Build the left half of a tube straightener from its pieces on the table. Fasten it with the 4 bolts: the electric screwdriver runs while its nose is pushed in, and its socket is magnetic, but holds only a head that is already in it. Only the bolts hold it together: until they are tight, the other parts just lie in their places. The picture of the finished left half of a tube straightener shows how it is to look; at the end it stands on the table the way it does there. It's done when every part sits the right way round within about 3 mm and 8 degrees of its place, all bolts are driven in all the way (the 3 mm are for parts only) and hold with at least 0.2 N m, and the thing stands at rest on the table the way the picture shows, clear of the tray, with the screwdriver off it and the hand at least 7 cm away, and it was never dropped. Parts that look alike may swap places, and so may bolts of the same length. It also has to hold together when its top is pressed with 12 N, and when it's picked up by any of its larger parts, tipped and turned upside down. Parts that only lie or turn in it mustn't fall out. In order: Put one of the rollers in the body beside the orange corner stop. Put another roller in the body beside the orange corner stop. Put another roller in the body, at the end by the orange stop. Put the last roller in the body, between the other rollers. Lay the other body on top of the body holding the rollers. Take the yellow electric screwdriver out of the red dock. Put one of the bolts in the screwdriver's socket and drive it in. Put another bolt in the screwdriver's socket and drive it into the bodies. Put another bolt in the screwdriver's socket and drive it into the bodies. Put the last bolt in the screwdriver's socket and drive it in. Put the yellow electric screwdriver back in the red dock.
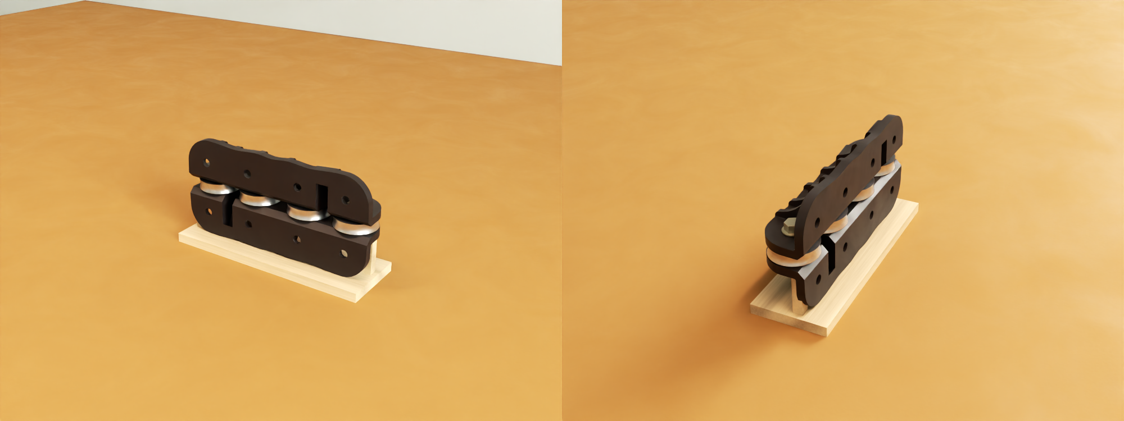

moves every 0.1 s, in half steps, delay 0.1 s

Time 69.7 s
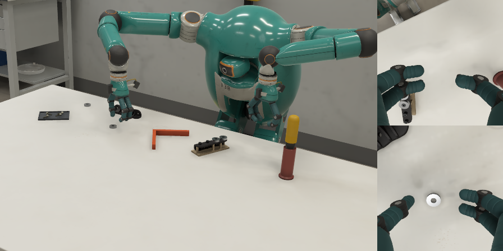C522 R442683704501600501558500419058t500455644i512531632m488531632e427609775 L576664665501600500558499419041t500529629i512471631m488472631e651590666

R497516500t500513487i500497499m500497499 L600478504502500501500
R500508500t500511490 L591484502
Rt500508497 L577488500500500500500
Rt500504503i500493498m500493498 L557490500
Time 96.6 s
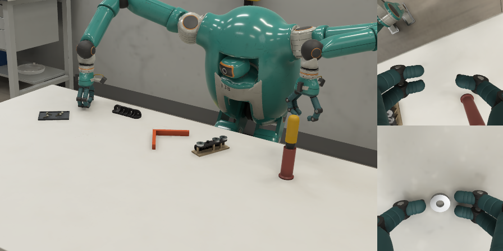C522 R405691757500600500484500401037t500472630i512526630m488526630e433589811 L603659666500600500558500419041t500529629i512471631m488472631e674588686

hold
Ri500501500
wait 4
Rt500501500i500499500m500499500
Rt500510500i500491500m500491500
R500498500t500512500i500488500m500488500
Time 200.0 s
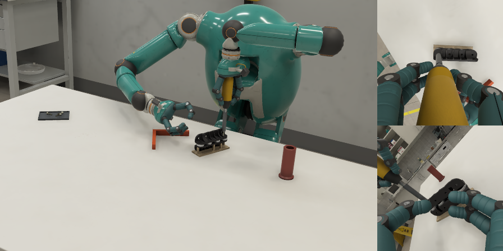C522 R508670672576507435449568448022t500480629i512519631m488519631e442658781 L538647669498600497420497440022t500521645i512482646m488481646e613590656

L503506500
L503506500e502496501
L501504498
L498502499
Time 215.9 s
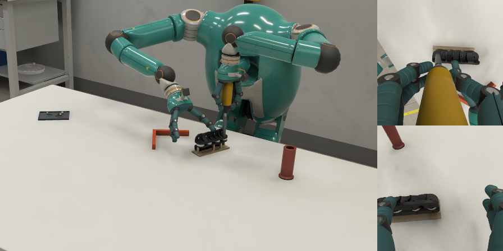C522 R512671655545561435417501444126t500424645i512574646m488574647e437622749 L538651668498600498420497440022t500520645i512482646m488481646e612603655

R496512502
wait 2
Rt500502501
L501498498
Rt500503501 L502496501
L502490501
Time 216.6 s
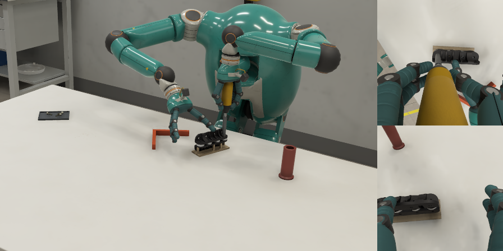C522 R512671655546561435417502444126t500424645i512574646m488574647e437622749 L538651668498600498420497440022t500520645i512482646m488481646e612603655

L500480500
L499472502
Rt500503501 L499470502
Rt500503501 L500474500
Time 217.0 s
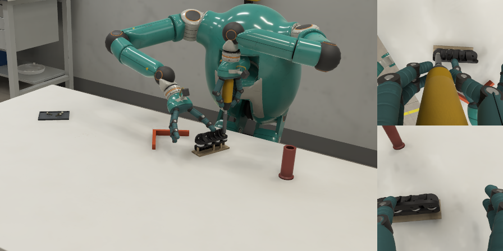C522 R512671655546561435417502444126t500424645i512574646m488574647e437622749 L538647669498600497420497440022t500520645i512482646m488481646e611601655

L500480500
Rt500504501 L500486500
hold
hold
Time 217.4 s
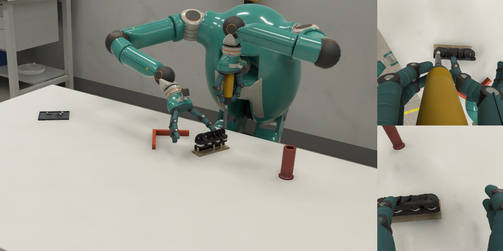C522 R512671655546561435417502444126t500424645i512574646m488574647e437622749 L538643669498600498420497440022t500520645i512482646m488481646e611599655

Rt500504502
hold
Lm500514495
hold
Rt500504502
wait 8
Rt500505501
hold
hold
Rt500504502
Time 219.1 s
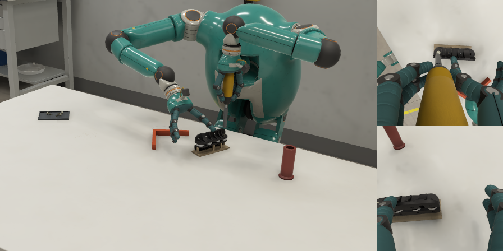C522 R512671655546561435417502444126t500425645i512574646m488574647e437622749 L538643669498600498420497440022t500520645i512482646m488481646e611599655

hold
hold
hold
hold
hold
hold
hold
hold
hold
hold
hold
Li500512496
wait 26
R497510500
R497506500
R499496502 L500496500
R497482503 L500492497
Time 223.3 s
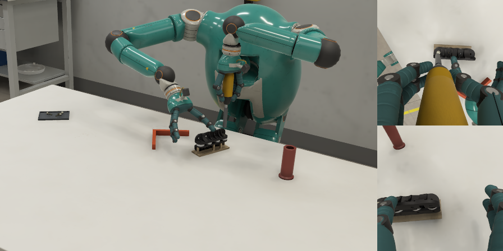C522 R512671655545561435417502444126t500426646i512574646m488574647e437622749 L538643669498600498420497440022t500520645i512481646m488481646e611599655

R496470505499500504500t500502501 L497484497
R493464512500498503500t500499499 L494474498502500501500
R480468522502496504500t500505499i500492500m500492500 L484466497505500507500
R458478536505494507500t500509499i500487500m500488500 L467462496510500510500
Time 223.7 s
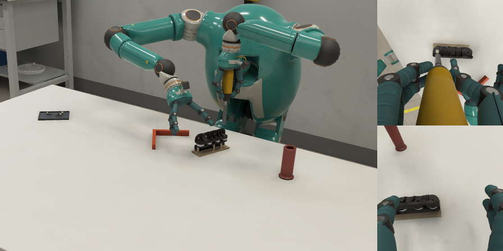C522 R510664658545563436418500443126t500429646i512572647m488572647e435616751 L536639668496600499420496440022t500520645i512481646m488481646e610597655

R435490545507490511500t500510499i500488500m500488500 L448462494513502516500
R416498550510486513500t500508499i500489499m500489499 L431462490516502521500
R406506550513486516500t500506500i500488500m500489500e481456562 L428466488520502524500
R403506547513486516500t500505500i500488500m500488500 L432472489520502524500
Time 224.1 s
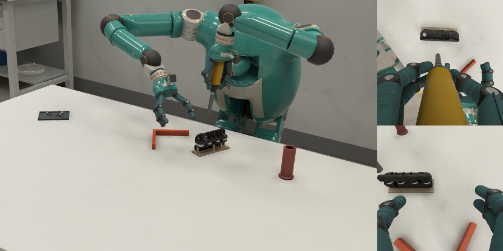C522 R493664668543571444423496436099t500440646i512556646m488556646e430607764 L523631666482598512420493441022t500520645i512481646m488481646e604597656

R407506545513484516500t500506500i500487499m500488500 L445478492515500520500
R411510544514484514500t500507500i500488495m500488496 L463490495511500512500
R410504541511484514500t500508500i500487489m500488491 L477490497505500507500
R407506545511484514500t500509500i500487486m500487485
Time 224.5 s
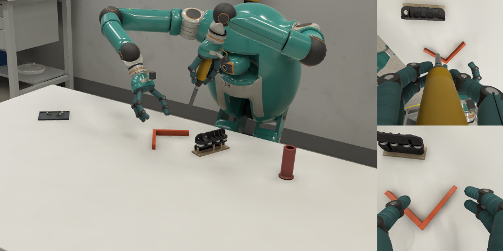C522 R473665678541580456432495427075t500448646i512539642m488540643e428603774 L513628665473594520421490440022t500520645i512481646m488481646e599598656

R405506547513486516500t500509497i500489489m500489488 L497498500
R407504548513486516500t500509493i500490494m500490493 L500498500499500502500
R407504548513484516500t500509489i500491498m500490497e500482523
R408506547513484516500t500513486i500487499m500489499
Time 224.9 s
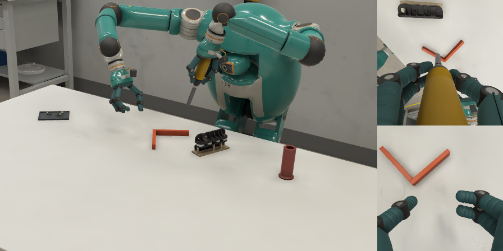C522 R452666689536588468441495420049t500460639i512526631m488527631e427600781 L513627665472594520421489440022t500520645i512481646m488481646e600598656

R407504545512484517500t500511490i500488500m500487500
R405504547513484516500t500509495i500495500m500493500
R404502546513486516500t500506499i500495500m500495500
R408506544513486516500t500505500m500497500
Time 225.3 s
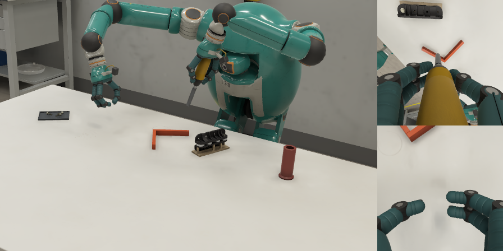C522 R432667699528594480451496413027t500473630i512516631m488516631e427599783 L513627665472594520421489440022t500520645i512481646m488481646e600598656

R409508542512486517500t500508500
R408508544513486516500t500507500
R403508547513486516500t500506500
R403508547513486516500t500505500e500498490
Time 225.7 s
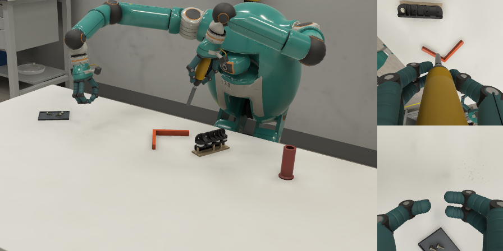C522 R411669709519598491461499408016t500480630i512513631m488514631e427600783 L513627665472594520421489440022t500520645i512481646m488481646e600598656

R405510547512486517500t500500499m500499500
R410518545512484517500t500503498i500498499m500497499
R418528541513486516500t500505497i500495498m500495498
R431542534511488514500t500508496i500494497m500494497
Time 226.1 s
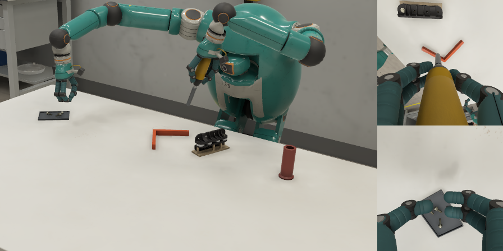C522 R391673719509600501471504404011t500484628i512512630m488512630e427602780 L513627665472594519421489440022t500520645i512481646m488481646e600598656

R445546527508490512500t500501502i500502501m500502501 L500500500
R459544519505492509500t500499503
R474536513503496505500m500504502
R489526507502498504500
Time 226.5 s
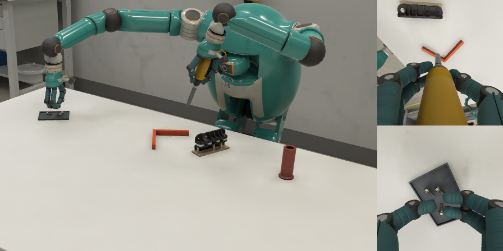C522 R382682724502600506476507403010t500486630i512513630m488513631e427607776 L513627665472594520421489440022t500520645i512481646m488481646e600599656

R497514503m500501500
R500506500
hold
R501500498
